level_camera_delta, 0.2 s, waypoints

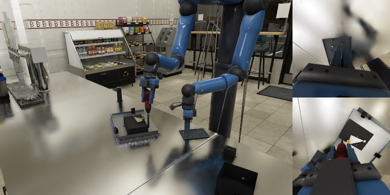R -4 388 994, -13 98 -17, -83 -1 56, 37. L 217 558 990, 1 100 -1, 15 0 99, 9. Base. Camera 597, -1 35 94, 100 3 0

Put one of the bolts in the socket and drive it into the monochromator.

R501508500500500500464 L500500500500500500501
